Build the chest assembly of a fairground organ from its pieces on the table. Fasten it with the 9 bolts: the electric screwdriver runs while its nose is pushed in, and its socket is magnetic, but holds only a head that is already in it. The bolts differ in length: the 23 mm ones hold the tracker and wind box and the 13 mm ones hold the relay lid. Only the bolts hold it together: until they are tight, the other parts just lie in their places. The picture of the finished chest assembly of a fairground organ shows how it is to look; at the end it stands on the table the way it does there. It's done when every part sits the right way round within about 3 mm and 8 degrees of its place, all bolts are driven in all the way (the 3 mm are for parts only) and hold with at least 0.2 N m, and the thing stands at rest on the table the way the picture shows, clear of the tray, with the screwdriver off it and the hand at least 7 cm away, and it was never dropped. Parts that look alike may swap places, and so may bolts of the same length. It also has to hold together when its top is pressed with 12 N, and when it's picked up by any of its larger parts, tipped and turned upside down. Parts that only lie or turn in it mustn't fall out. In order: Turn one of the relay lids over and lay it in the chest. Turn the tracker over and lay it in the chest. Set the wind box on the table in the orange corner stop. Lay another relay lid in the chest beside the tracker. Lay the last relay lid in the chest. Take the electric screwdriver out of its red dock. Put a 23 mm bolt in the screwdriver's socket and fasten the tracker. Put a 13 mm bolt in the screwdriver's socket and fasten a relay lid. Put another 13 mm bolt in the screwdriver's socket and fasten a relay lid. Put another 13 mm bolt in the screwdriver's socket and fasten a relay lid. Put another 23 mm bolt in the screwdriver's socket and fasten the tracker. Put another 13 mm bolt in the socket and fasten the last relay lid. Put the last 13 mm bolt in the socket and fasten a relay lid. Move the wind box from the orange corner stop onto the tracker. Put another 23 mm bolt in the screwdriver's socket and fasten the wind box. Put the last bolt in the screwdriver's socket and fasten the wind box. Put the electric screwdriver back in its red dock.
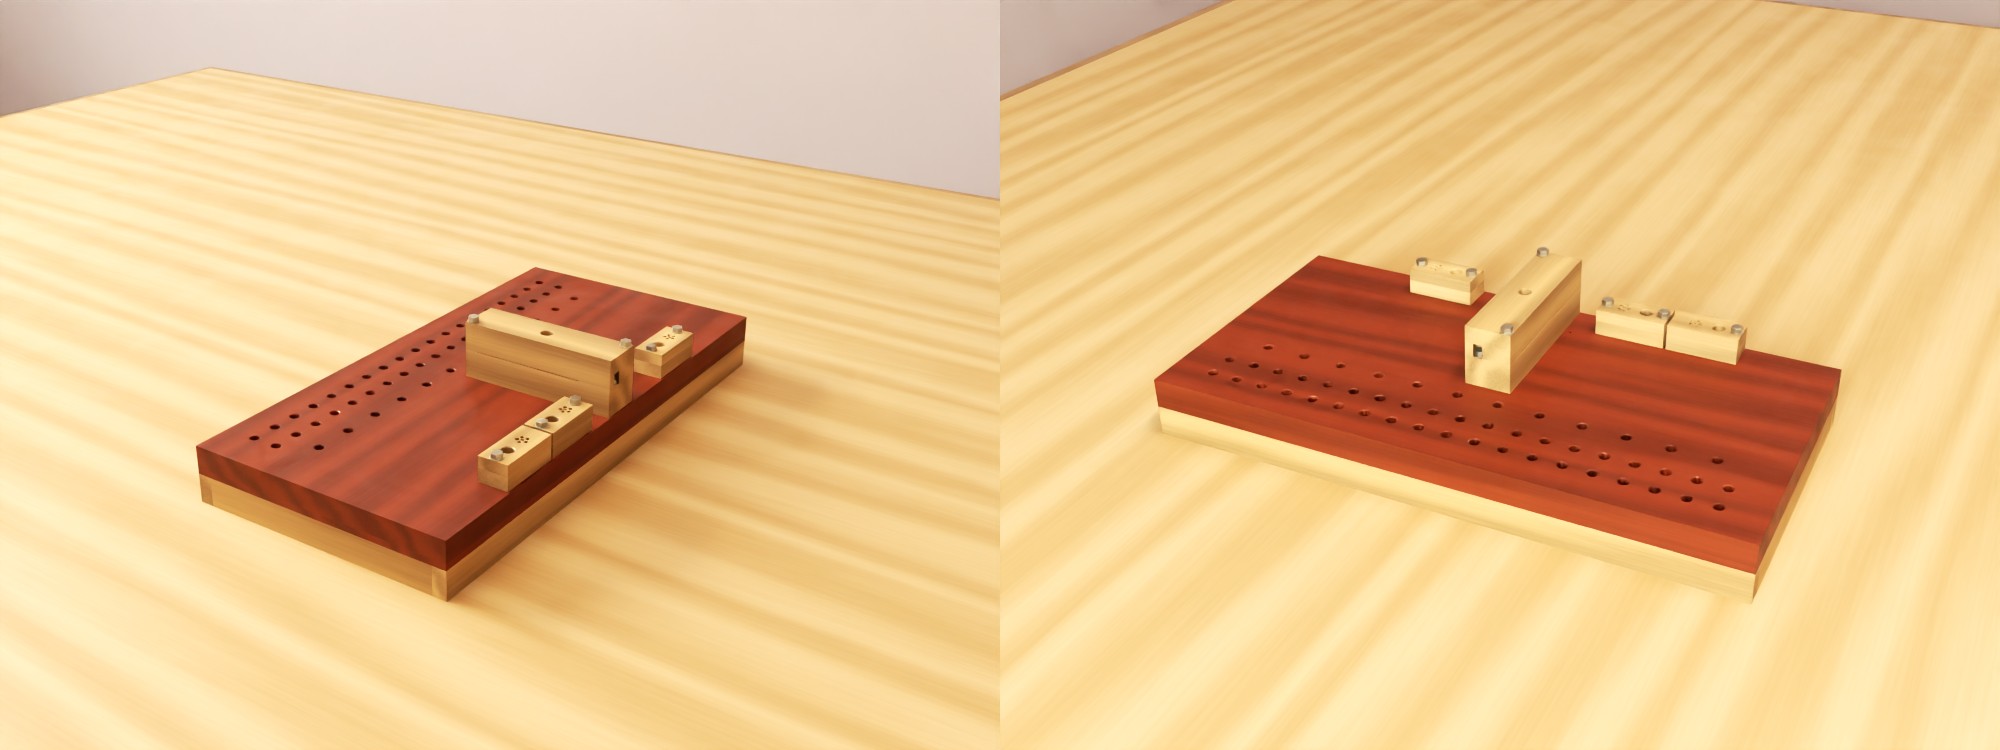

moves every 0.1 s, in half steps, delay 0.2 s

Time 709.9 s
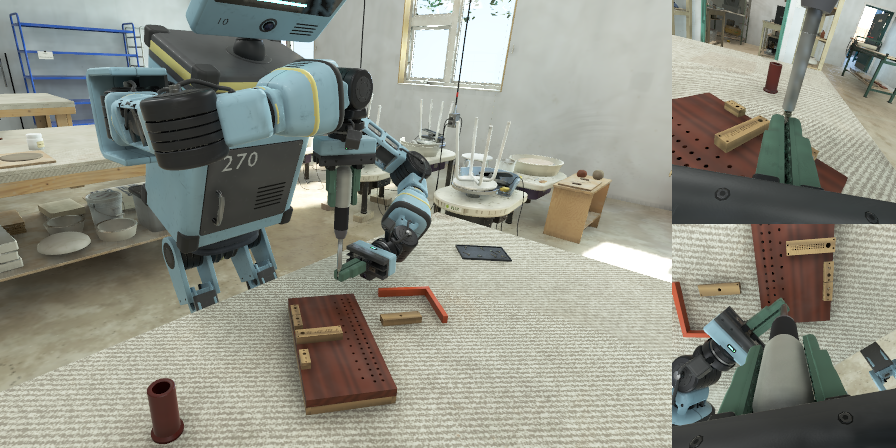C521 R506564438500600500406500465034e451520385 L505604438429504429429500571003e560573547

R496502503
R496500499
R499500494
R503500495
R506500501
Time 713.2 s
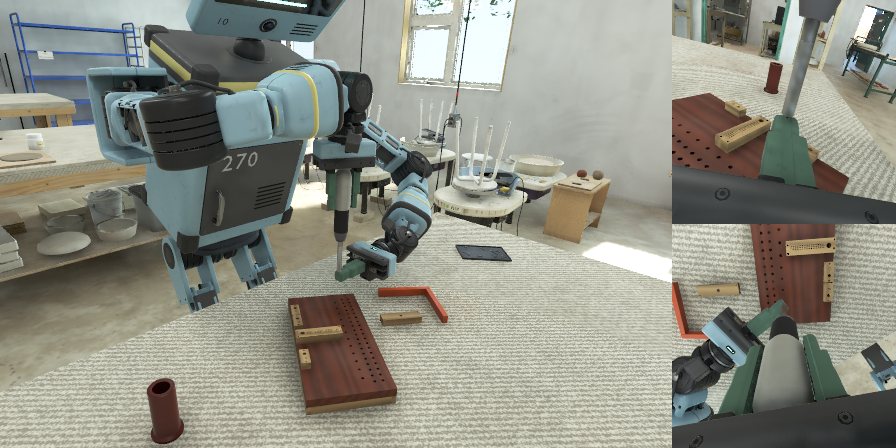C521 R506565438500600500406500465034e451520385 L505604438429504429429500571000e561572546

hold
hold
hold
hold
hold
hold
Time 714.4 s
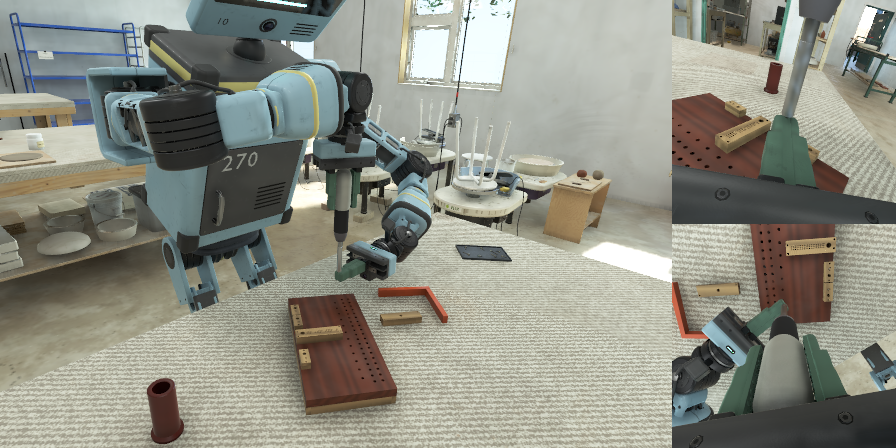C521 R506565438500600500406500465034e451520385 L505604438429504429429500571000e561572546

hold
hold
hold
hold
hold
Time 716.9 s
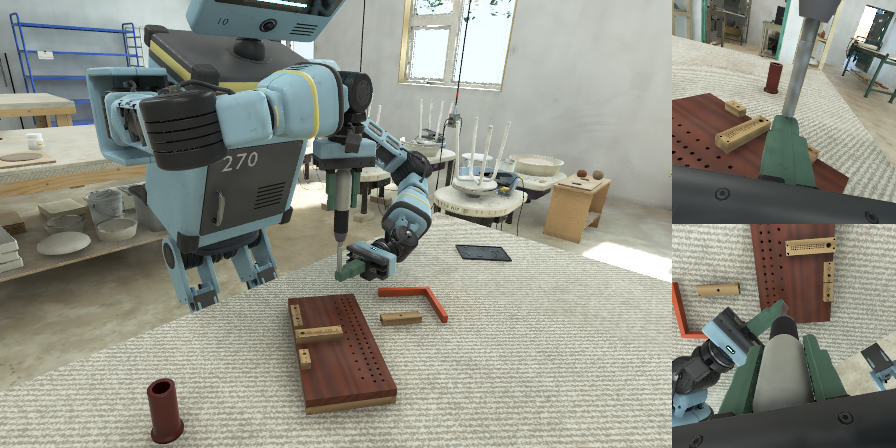C521 R506565438500600500406500465034e451520385 L505604438429504429429500571000e561572546

hold
hold
L500500500500500500514
hold
hold
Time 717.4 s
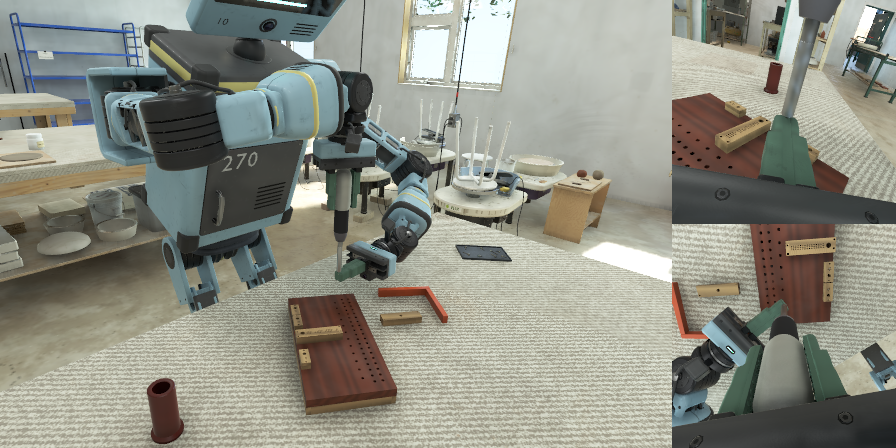C521 R506565438500600500406500465034e451520385 L505604438429504429429500571000e561572546

hold
L500500502
L503500504
L510500508
L522502518502500498500
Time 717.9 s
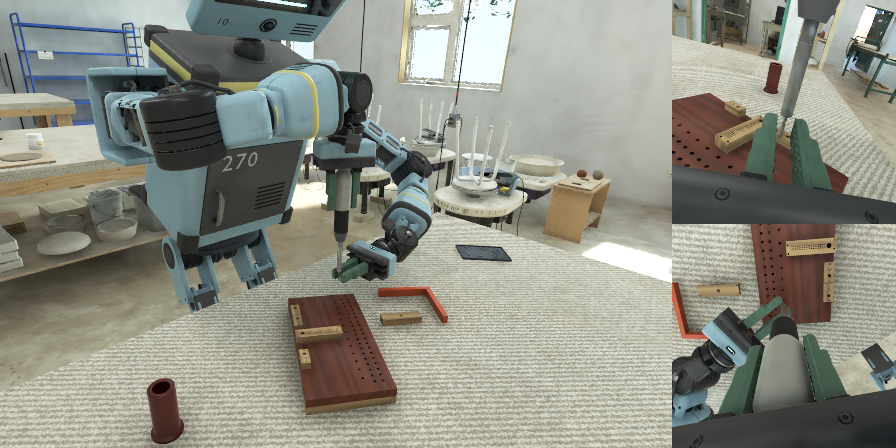C521 R506565438500600500406500465034e451520385 L505604438429504429429500571014e561572546

L534502530505500493495
R500500492 L551502543508502486500
R500502482 L565504552510502480500
R499506464 L573508559513502475500
R498512447 L577510560515502471500
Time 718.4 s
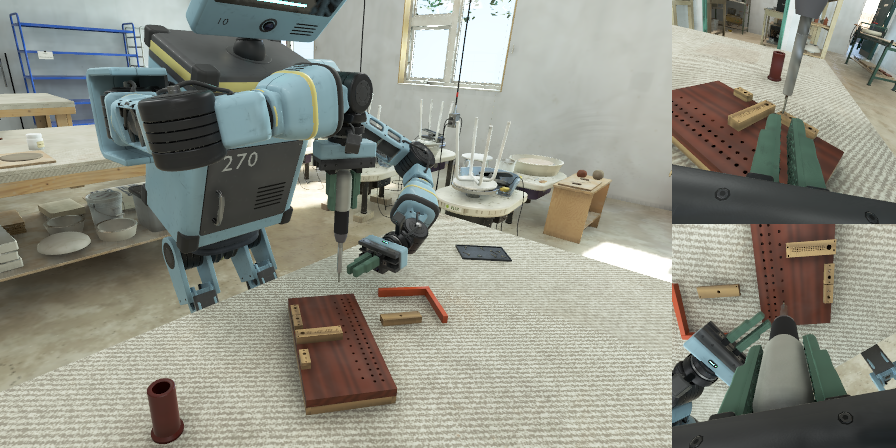C521 R506565437500600500406500465034e451521385 L515604446430512430430502571008e564567552

R499520435 L579508562516504468500e520424541
R502526428 L582508563516504468500
R502528438 L584508563516504468500
R501528455 L582508565518506468500
R501522473 L584508563518506468500
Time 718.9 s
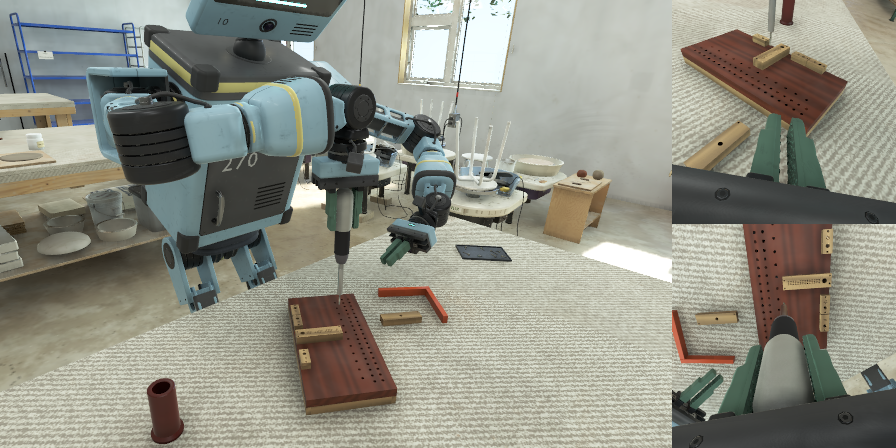C521 R507571421500600500406500465034e443524380 L536606463436541435433511574008e569548565

R501514485 L584510563518506468500
R501506494 L586508567519508470500e495464525
L591506570519508470500
L591506570521508469500
L587508569521510469500
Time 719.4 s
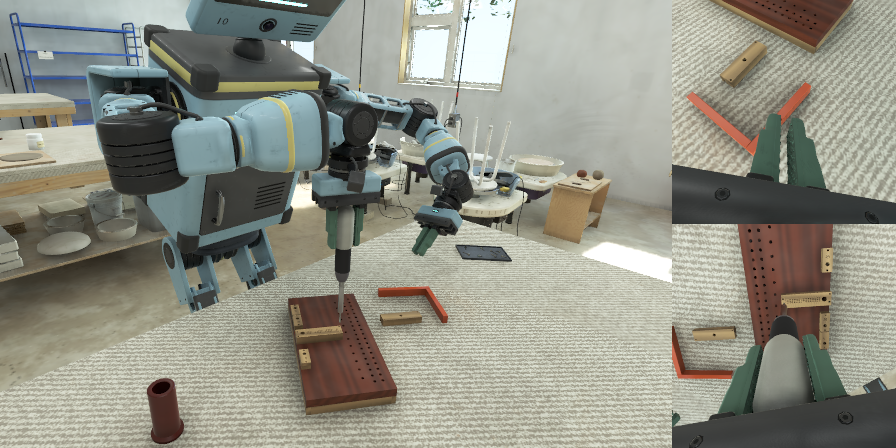C521 R507575416500600500406500465034e440527378 L559608481448568448442516580008e568537574

L588504566519510470500
L588504566521510471500
R500498502 L586506567521510471500
L586508567521510471500
L586514565521510473500e504490497
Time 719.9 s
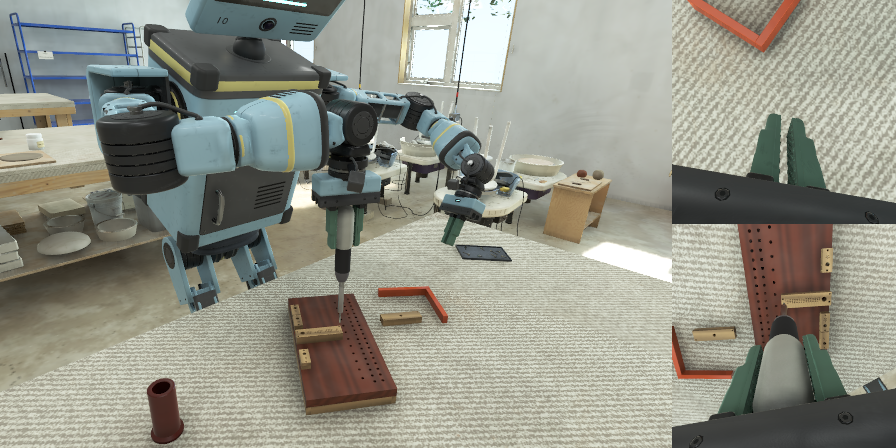C521 R507575416500600500406500465034e440527378 L585610502468589468455515588008e566532580

L588522564521510473500
L586530565521510473500
L580536566522510475500
L573540559520510478500
L563534549517510480500
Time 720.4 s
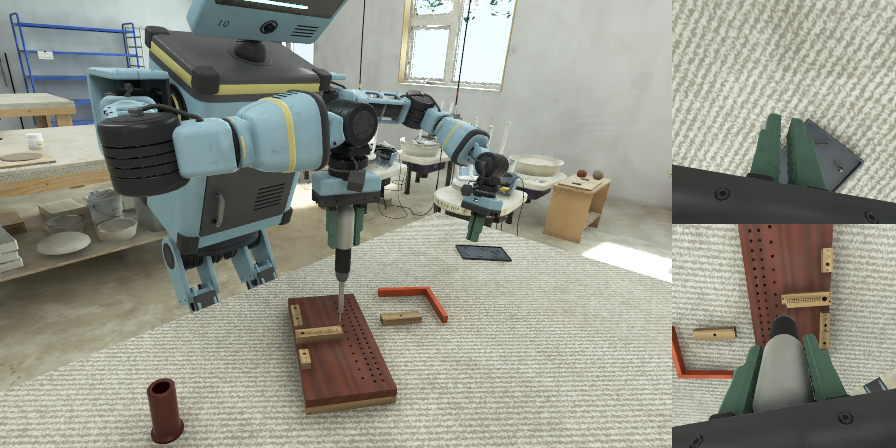C521 R507575416500600500406500465034e440527378 L606616518487598487464508593008e566531579

L545524534513506485500
L527514521509504492500
L512506510503502495500
hold
hold
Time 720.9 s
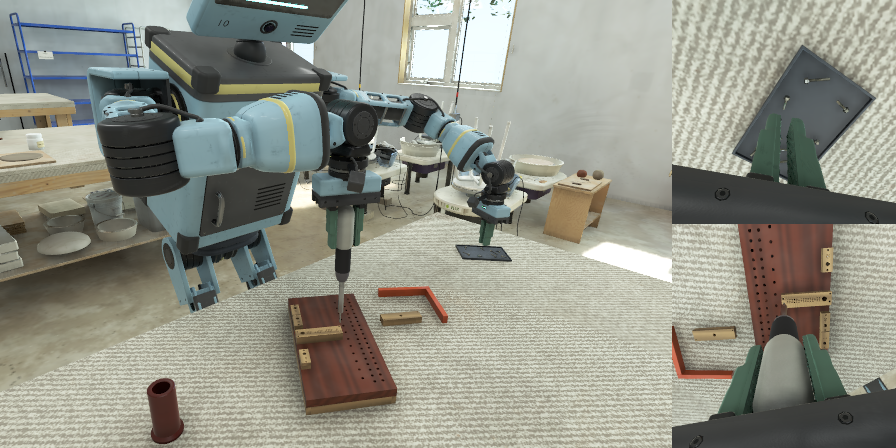C521 R507575416500600500406500465034e440527378 L618622528499600500471500596008e568533575

hold
hold
hold
hold
hold
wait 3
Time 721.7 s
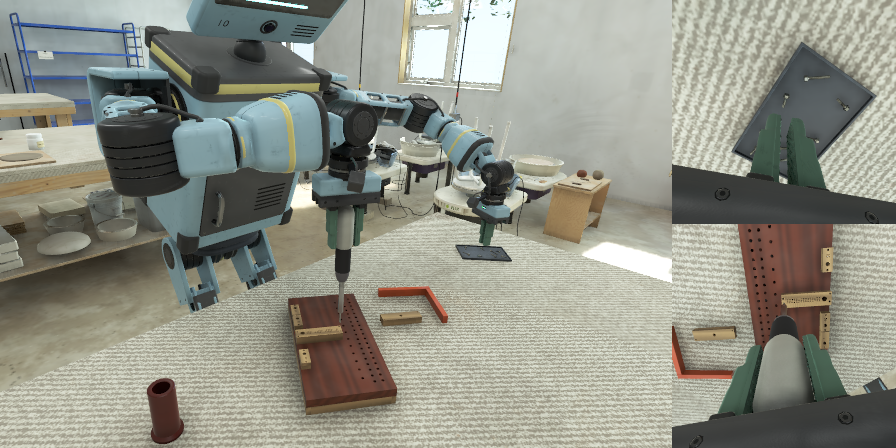C521 R507575416500600500406500465034e440527378 L618622528500600500471500596008e568533575

hold
hold
hold
hold
hold
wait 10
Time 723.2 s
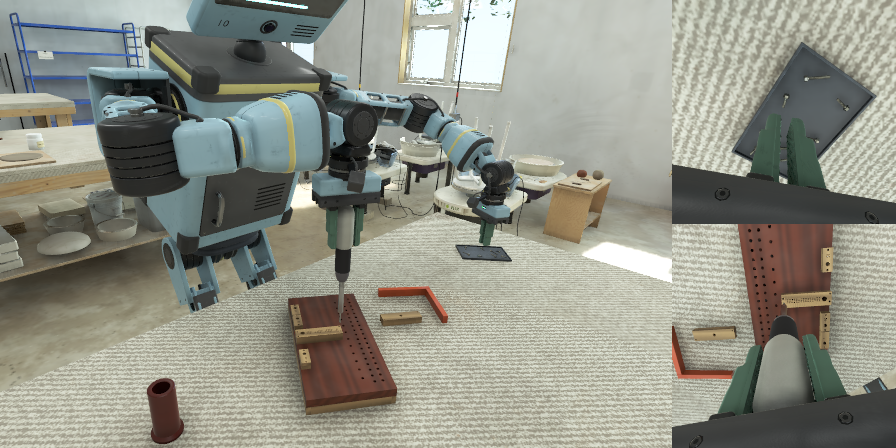C521 R507575416500600500406500465034e440527378 L618622528500600500471500596008e568533575

hold
hold
hold
hold
hold
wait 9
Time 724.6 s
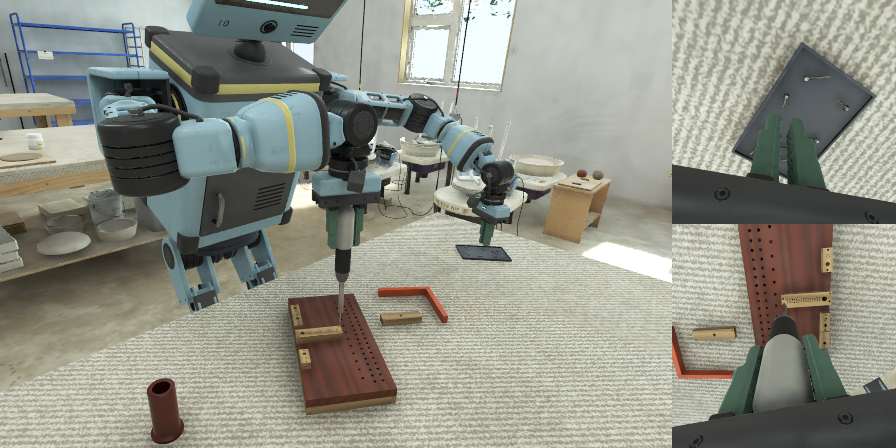C521 R507575416500600500406500465034e440527378 L618622528500600500471500596008e568533575

hold
hold
hold
hold
hold
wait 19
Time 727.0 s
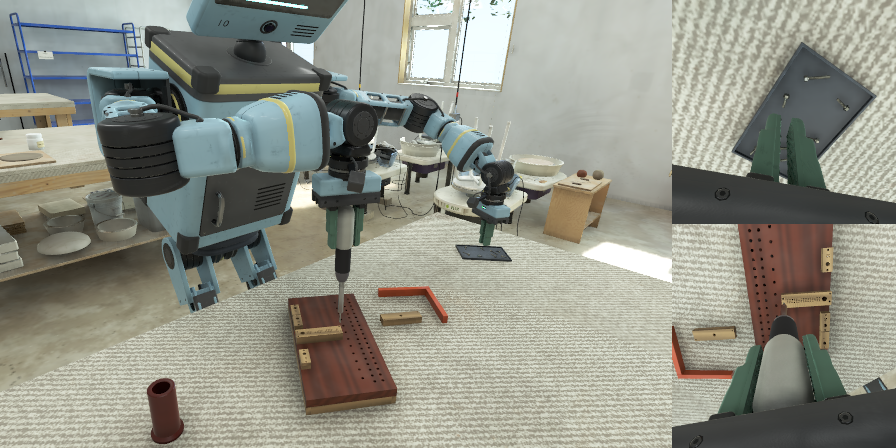C521 R507575416500600500406500465034e440527378 L618622528500600500471500596008e568533575

hold
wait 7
R502502498
R501508496
R503510495
R503508495
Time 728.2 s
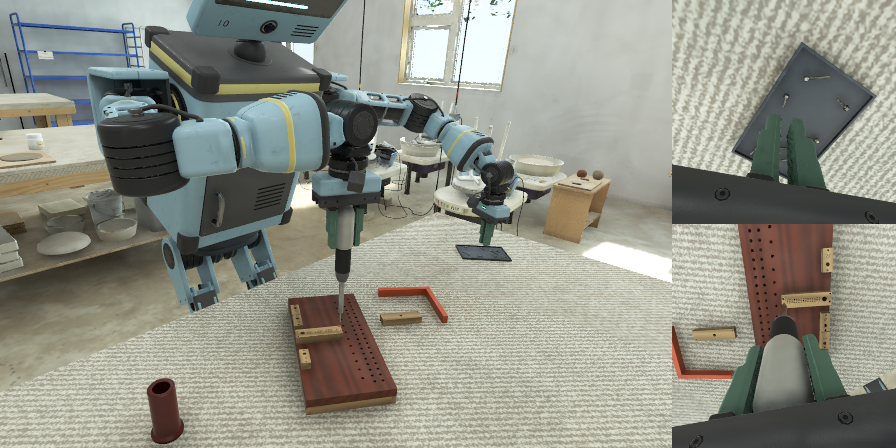C521 R507576416500600500406500465034e440528378 L618622528500600500471500596008e568533575

R502506498
R500506498
R500506500
R500506500
R500504502
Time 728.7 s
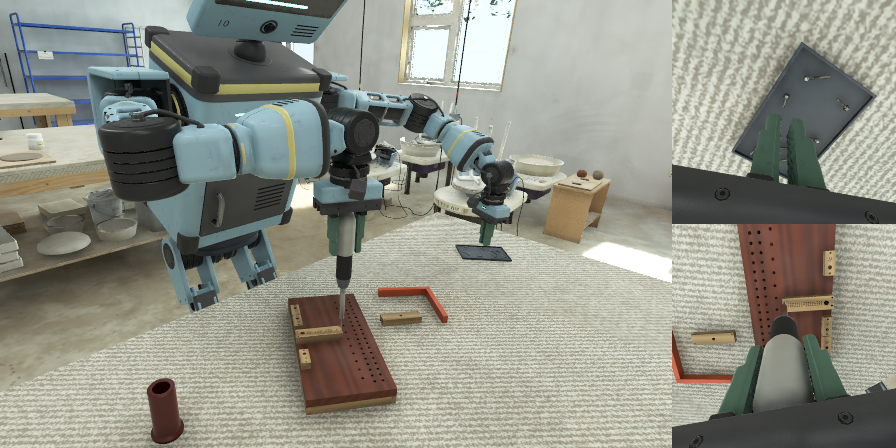C521 R507579415500600500406500465034e440529378 L618622528500600500471500596008e568533575

R500504500 L500502500
R500502500 L500512500500502500500
R500502500 L500522500
L500534500500504500500
L500538500e506508480
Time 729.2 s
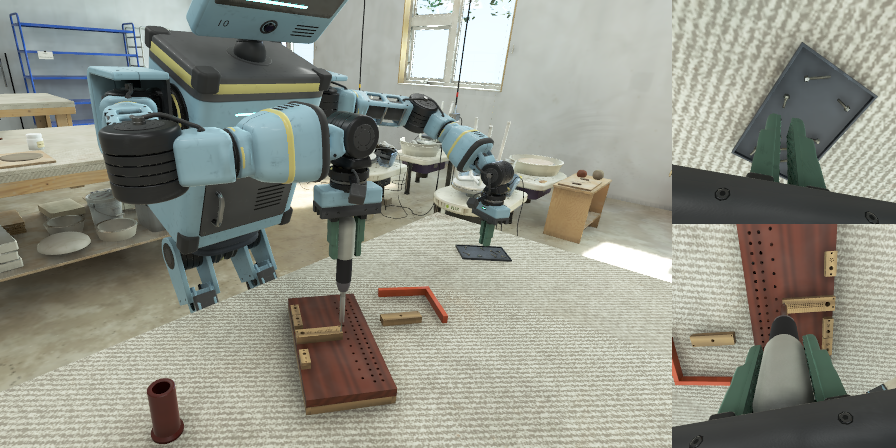C521 R508580415500600500406500465034e440530378 L618623528500600500471500596008e568533575

L500534500500502500500
L502524500
L498518502
L500508502
hold
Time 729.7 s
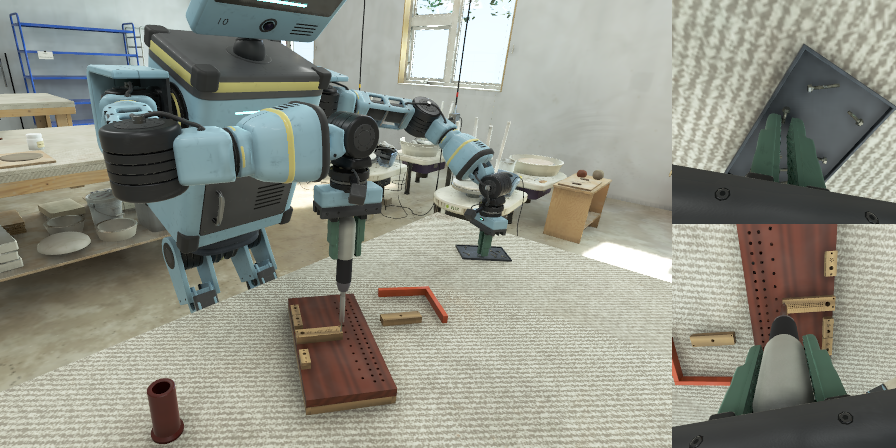C521 R508580415500600500406500465034e440529378 L618632528500600500473500596008e569536571

L500502500502500500492
hold
hold
hold
hold
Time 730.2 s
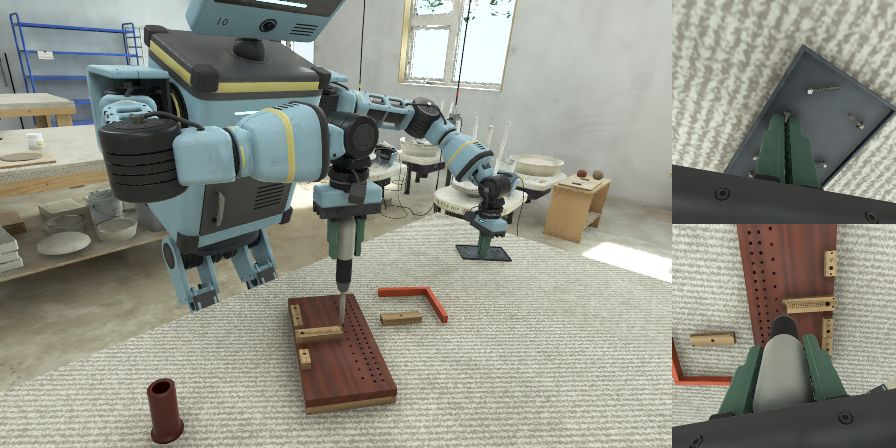C521 R508580415500600500406500465034e440529378 L618633529500600500473500596002e569536571

hold
hold
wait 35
L502500500
R502498500 L502494500
R502494500 L500484498498500500500
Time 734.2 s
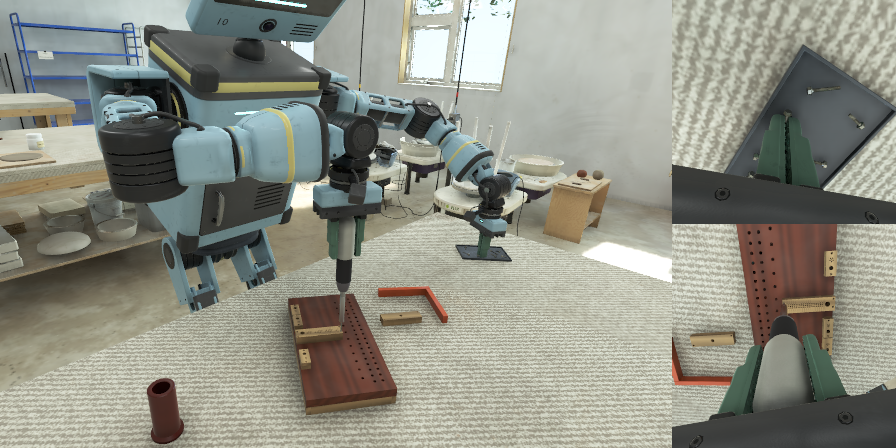C521 R508580415500600500406500465034e440529378 L618633529500600500473500596002e569536571

R500490500 L492470491496500503500
R500490500 L480458483495498505500
L463450468490494510500
L445448458487492517500
R500500500 L432446446483492520500
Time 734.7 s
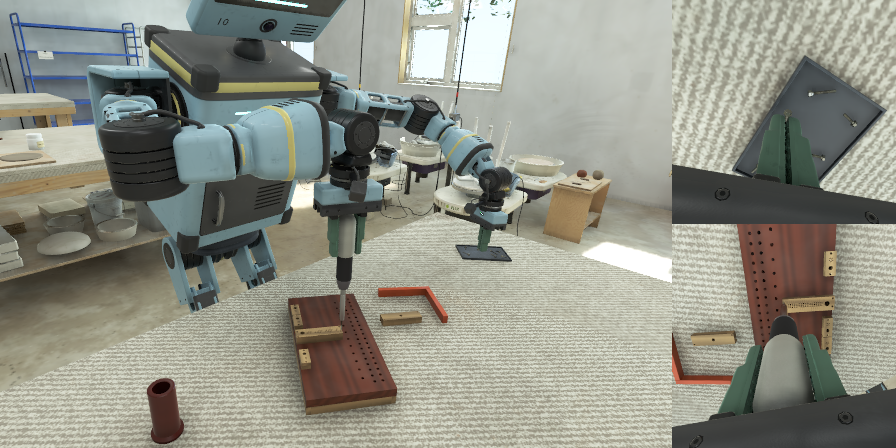C521 R508579415500600500406500465034e440529378 L614624525496600496471503596002e568533575

R498504502 L423450440480490522500
R498504502 L418458437478490525500
R500502500 L414468435479490527500
R502502500 L414478433481490528500e500496500
R500504500 L411486432479490531500
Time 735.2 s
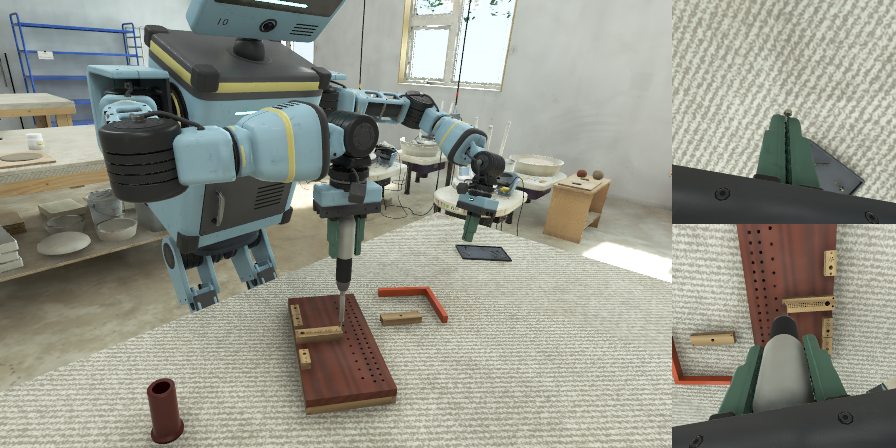C521 R508580415500600500406500465034e440529378 L596612510480596479463512592002e566531580

L411494432479490529500
L412498434479490529500
L413496431479490531500
L413496429480490532500
L415498429481490530500e509516474
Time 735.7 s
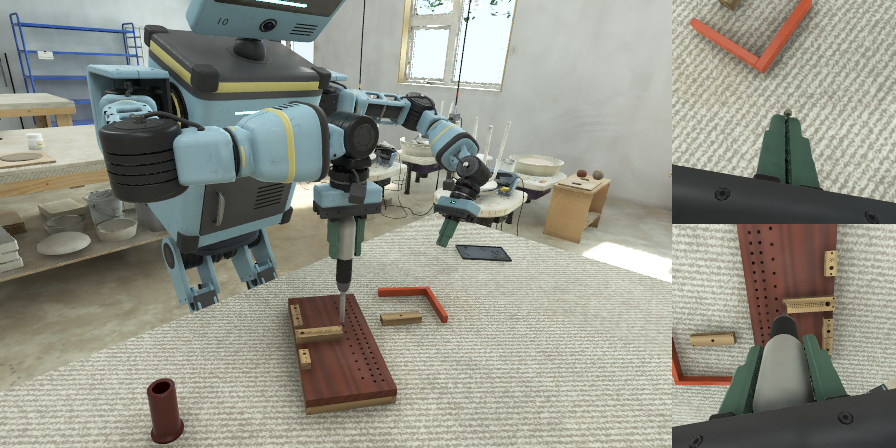C521 R508580415500600500406500465034e440529378 L570609490457580458449517584002e567533578

L414496427481490530500
L415494429481492530500
L412494434482494532500
L414490433482494532500
L416492433482492532500e504542460
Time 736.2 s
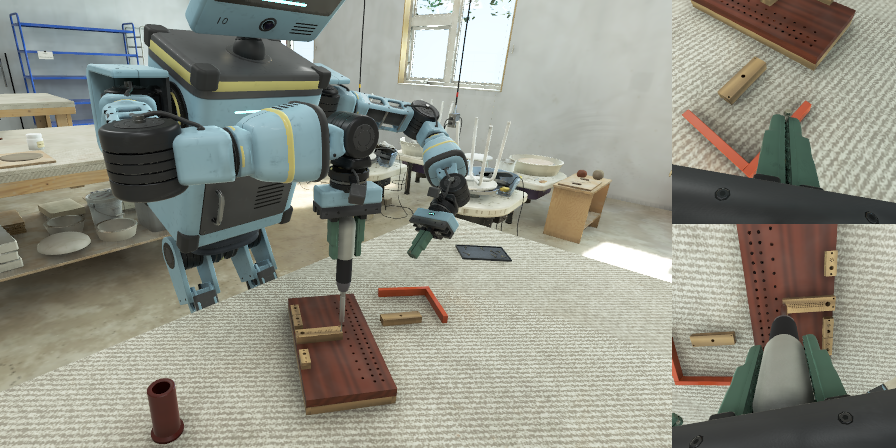C521 R508580415500600500406500465034e440529378 L547608471441556442438514577002e569540570

L416496433484494532500
L416498433484496532500
L418494433484496532500
L418494435484496532500
L421490438485496527500
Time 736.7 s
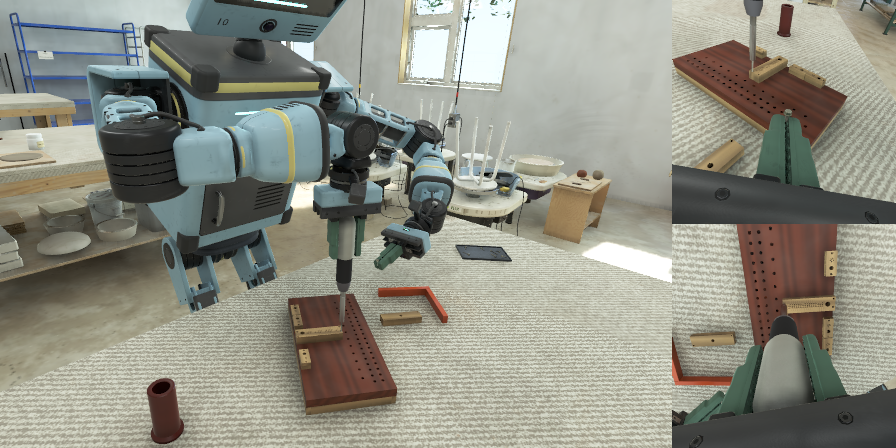C521 R508580415500600500406500465034e440530378 L527606454432530433432507573002e569552560

L428490447490496522500
L443494458493498516500
L460498471496500509500e488524470
L476500482
L488500490
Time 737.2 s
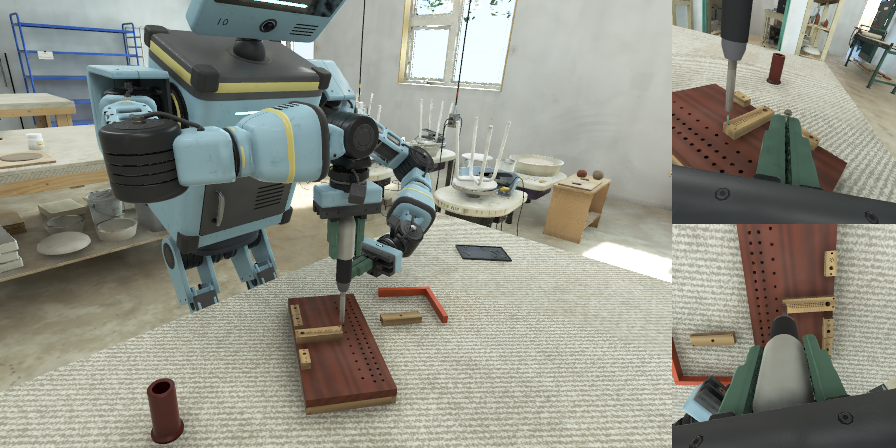C521 R508580415500600500406500465034e440530378 L508604440429509430429500571002e563569549

hold
hold
L500500500
hold
hold
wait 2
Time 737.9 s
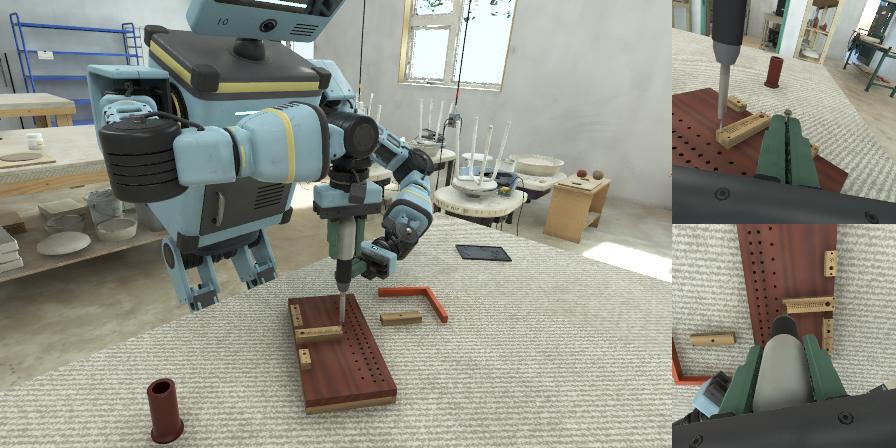C521 R508580415500600500406500465034e440530378 L506604438429508430429499571002e562571546

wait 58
R500498500
R498494500
R498492502
R498490502
hold
hold
R502500500
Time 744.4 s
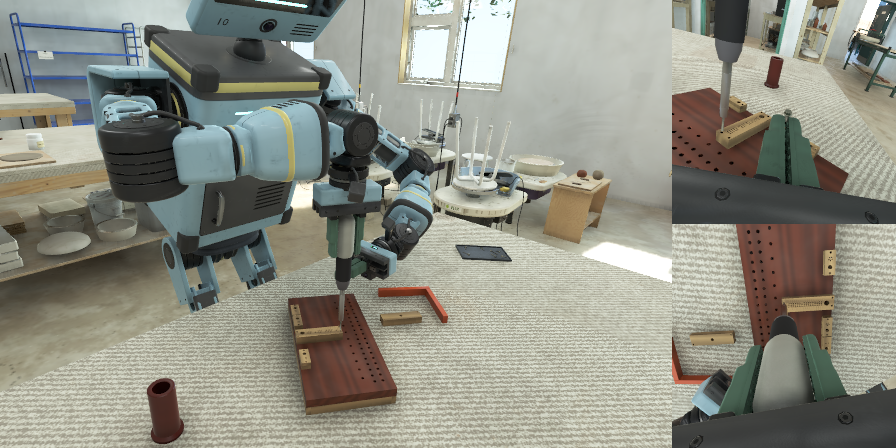C521 R507579415500600500406500465034e440529378 L506604438429508430429499571002e562571546

R500502500 L500500500
R500504500
hold
R500502500
R500502500
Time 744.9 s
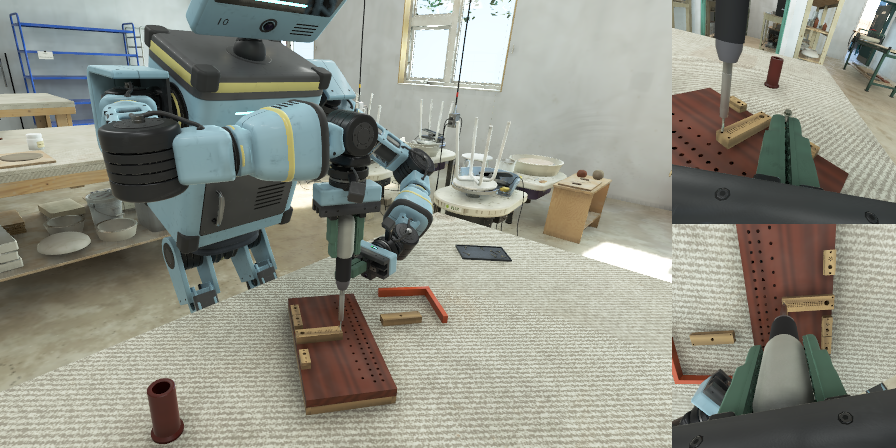C521 R507580415500600500406500465034e440529378 L506604438429508430429499571002e562570546

R500502500
hold
hold
hold
hold
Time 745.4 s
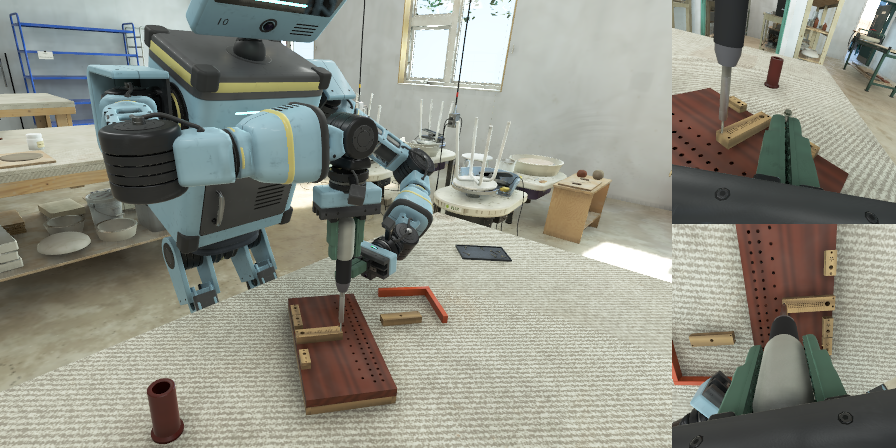C521 R507580415500600500406500465034e440530378 L506604438429508430429499571002e562570546

hold
hold
hold
hold
hold
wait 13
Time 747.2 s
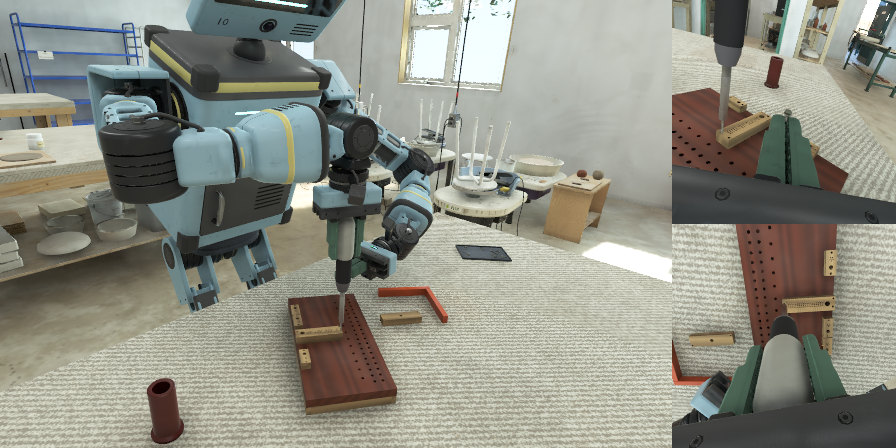C521 R507580415500600500406500465034e440530378 L506604438429508430429499571002e562570546

hold
hold
hold
hold
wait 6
R500502500
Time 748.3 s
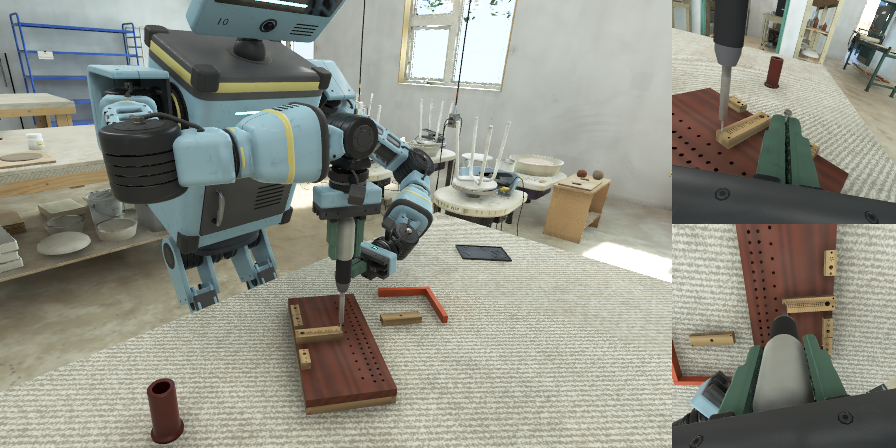C521 R507580415500600500406500465034e440530378 L506604438429508430429499571002e562570546

R500506500
R500510500
R500510500
R500510500
R498508500
R498508500
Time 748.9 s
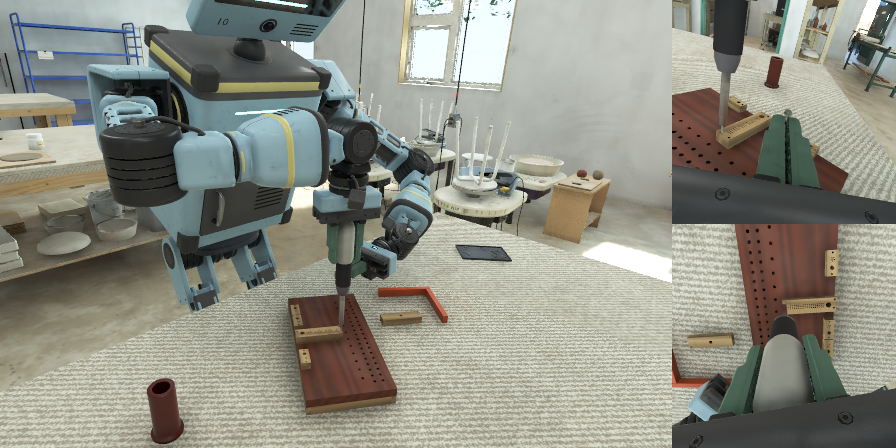C521 R507583415500600500406500465034e440531378 L506604438429508430429499571002e562570546

R500506500
R500504500
hold
R500506500
hold
hold
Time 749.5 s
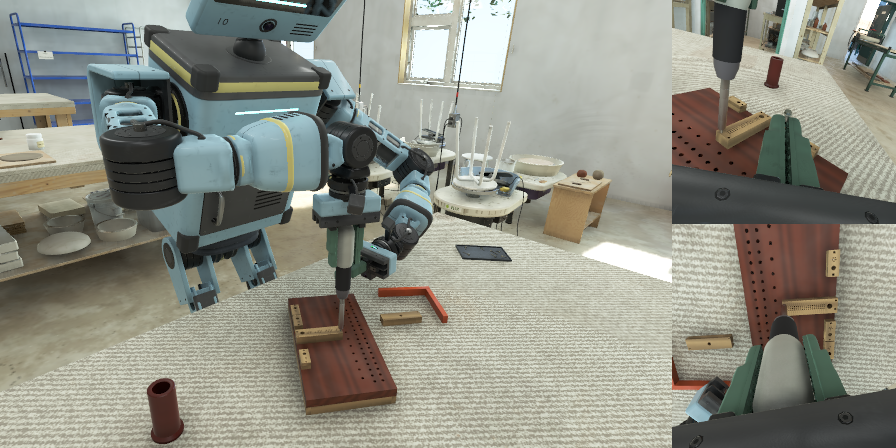C521 R507584415500600500406500465034e439532378 L506604438429508430429499571002e562570546

R500504502
R498504502
R498506500
R498506498
R500506498
hold
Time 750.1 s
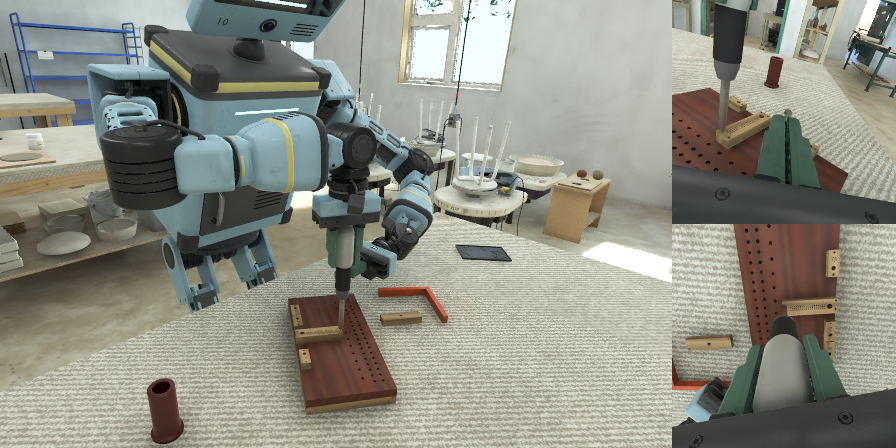C521 R507584415500600500406500465034e439532378 L506604438429508430429499571002e562571546

R502506502
R500506502
hold
hold
R500506498
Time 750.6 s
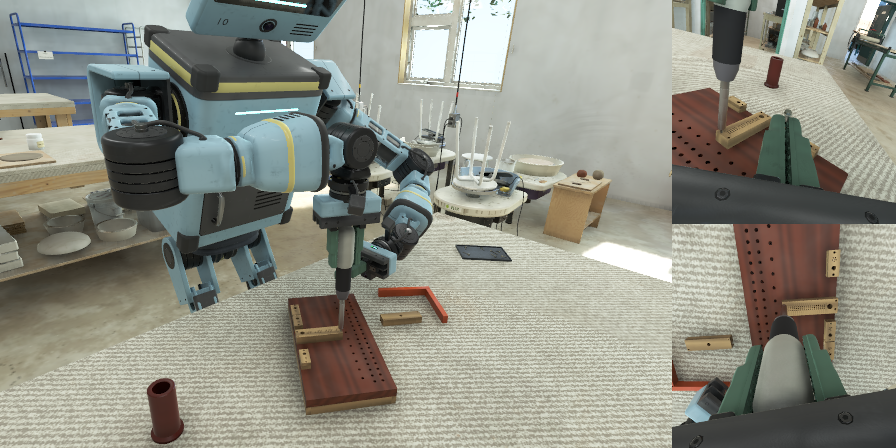C521 R507585415500600500406500465034e440532378 L506604438429508430429499571002e562571546

hold
R500508500
hold
hold
hold
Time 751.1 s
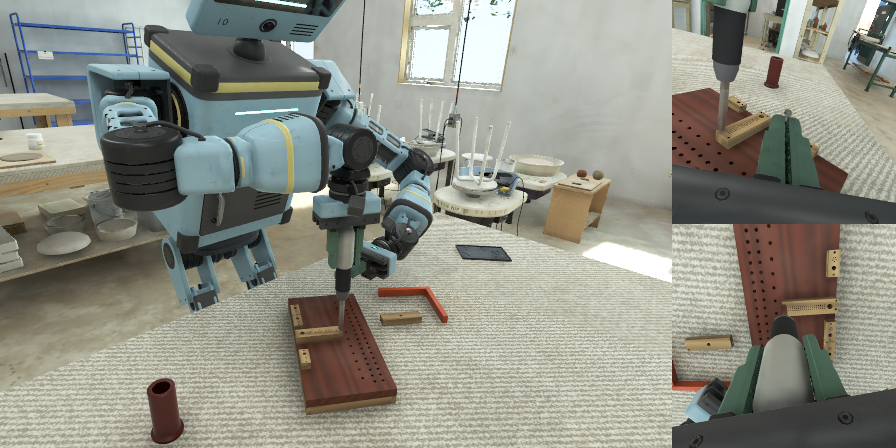C521 R507585415500600500406500465034e440532378 L506604438429508430429499571002e562571546

hold
hold
R500508500
hold
R500506500
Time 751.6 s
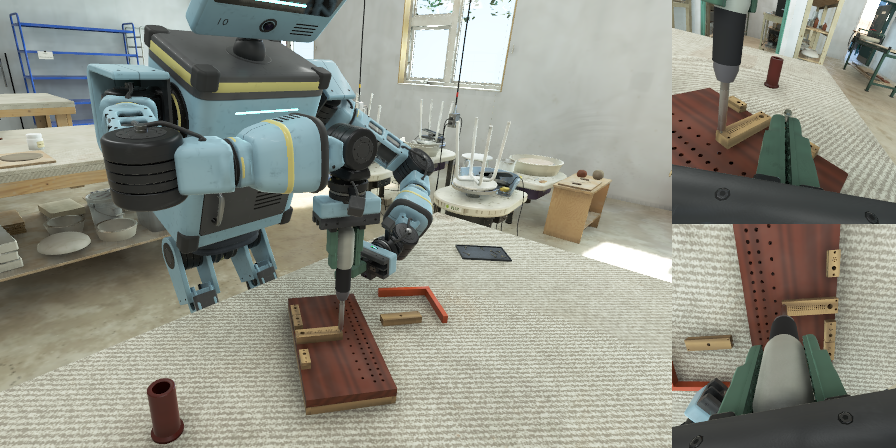C521 R507585415500600500406500465034e440532378 L506604438429508430429499571002e562571546

hold
hold
hold
R500506500
hold
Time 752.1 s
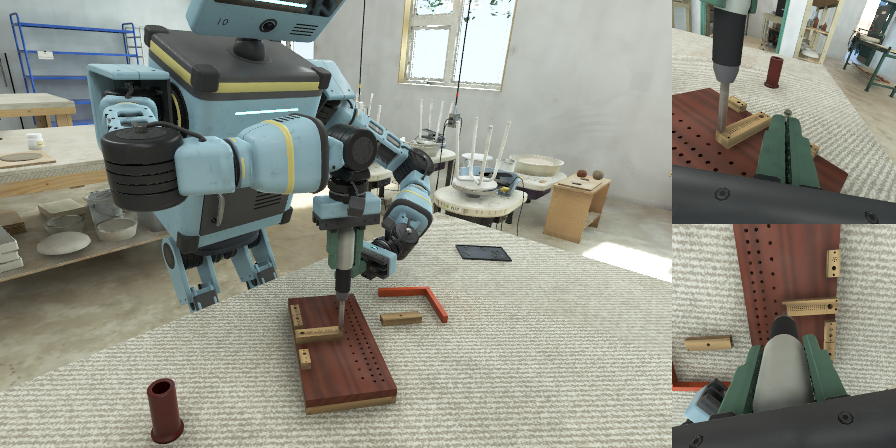C521 R507585415500600500406500465034e440532378 L506604438429508430429499571002e562571546

R498508500
hold
hold
R500508500
hold
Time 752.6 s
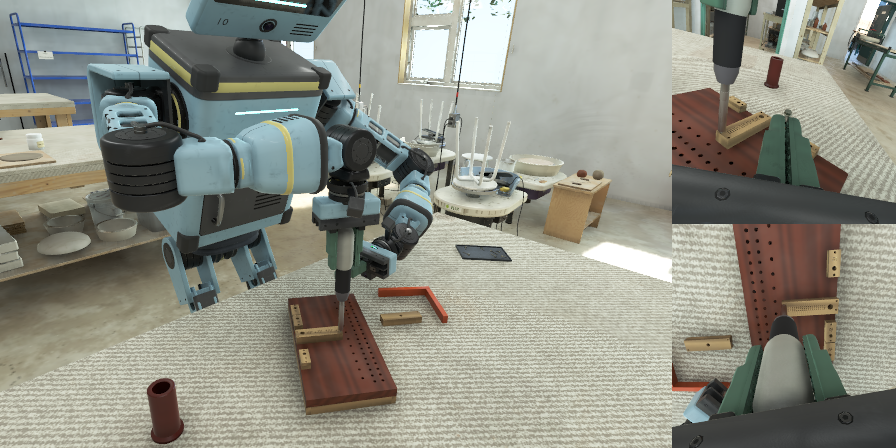C521 R507585415500600500406500465034e439533378 L506604438429508430429499571002e562570546

hold
hold
hold
hold
hold
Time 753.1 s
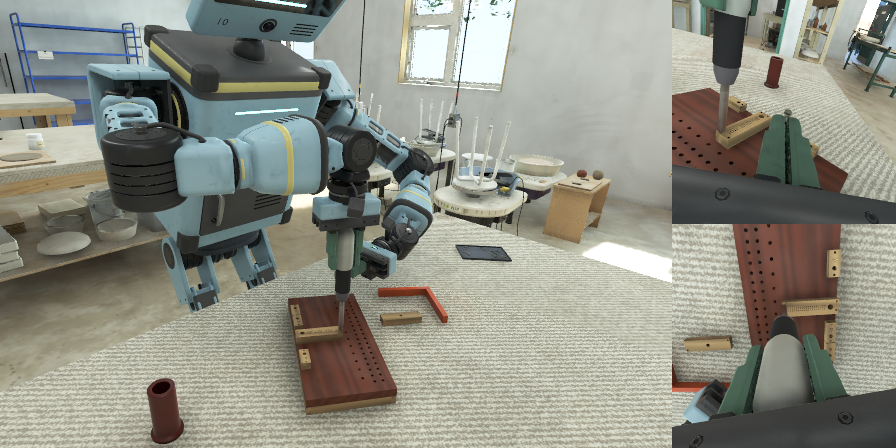C521 R507586415500600500406500465034e439533378 L506604438429508430429499571002e562571546

R498508500
hold
hold
hold
hold
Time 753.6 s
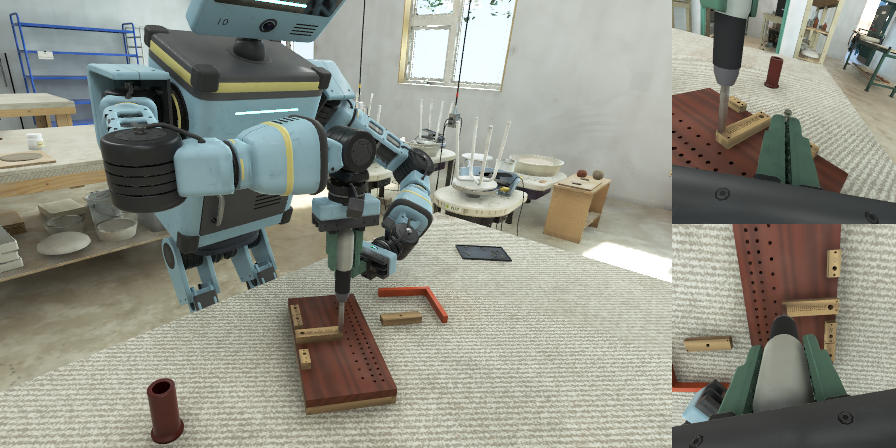C521 R507586415500600500406500465034e439533378 L506604438429508430429499571002e562570546

hold
hold
hold
hold
hold
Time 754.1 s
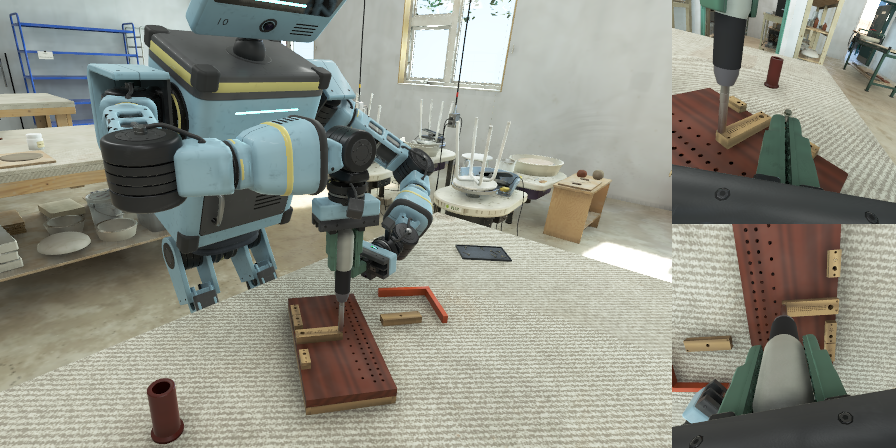C521 R507586415500600500406500465034e439533378 L506604438429508430429499571002e562570546

hold
hold
hold
hold
hold
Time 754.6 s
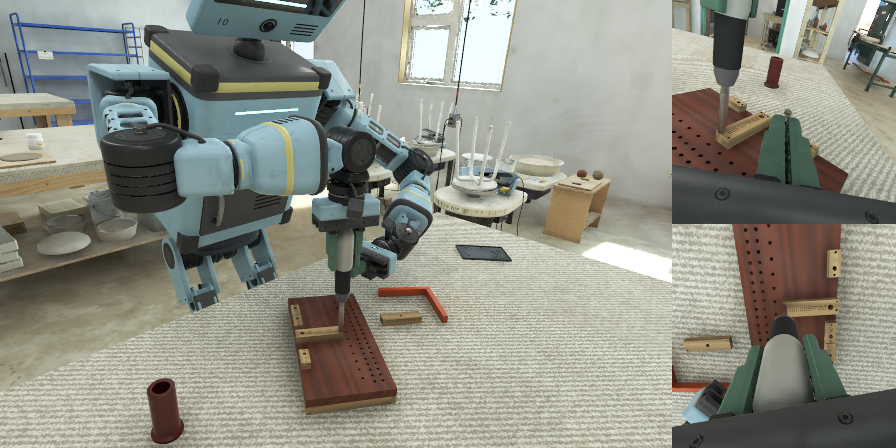C521 R507586415500600500406500465034e439533378 L506604438429508430429499571002e562570546

hold
hold
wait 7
R500500500
R500498500
R500498500
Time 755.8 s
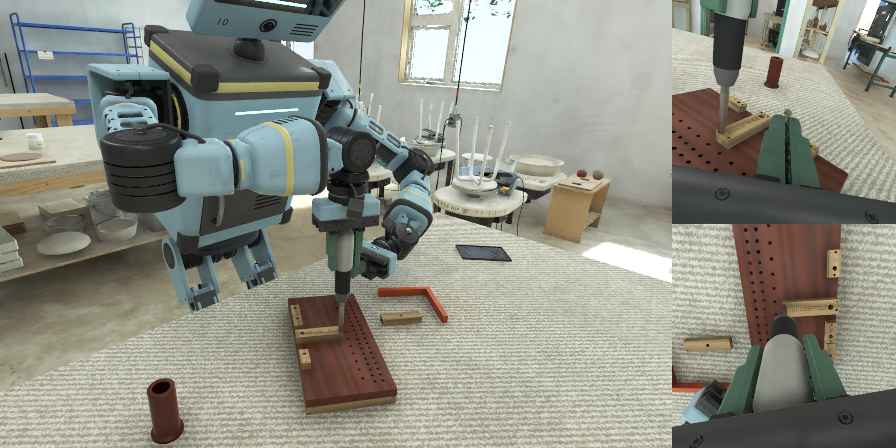C521 R507586415500600500406500465034e439533378 L506604438429508430429499571002e562570546

hold
R500502500
R500506500
R500508500
R500508500
